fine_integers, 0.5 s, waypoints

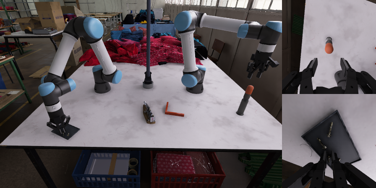R 607 -530 31, 7 4 -100, -53 85 0, 11. L 394 647 295, 0 0 -100, 26 -97 0, 60. Camera 1267 -17 686, -85 -3 -52, -3 100 -1
60728,-52965,3068,-8364,29442,346,1091,39445,64729,29451,31124,4120,27,6033

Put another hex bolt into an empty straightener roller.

60504,-52419,6504,-8113,29593,624,830,39446,64731,29454,31123,4120,25,6032
